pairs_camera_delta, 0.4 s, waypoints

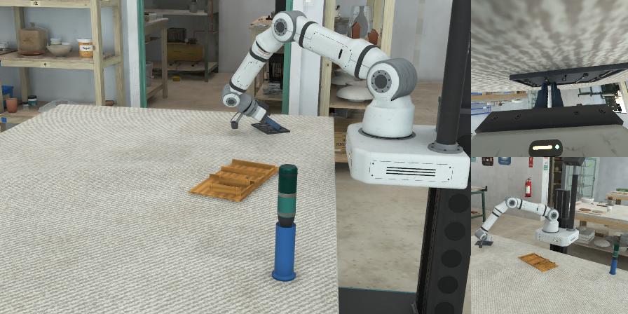R 156 -120 2271, 76 48 44, -34 -28 90, 6. Base. Camera 1335, 1 -95 -30

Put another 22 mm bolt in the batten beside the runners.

position x=-2 y=-5 z=-7 rotation rx=-0.8 ry=-0.5 rz=+0.6 grip=-6 | base forward=+0 left=+0 turn_left=+0.0
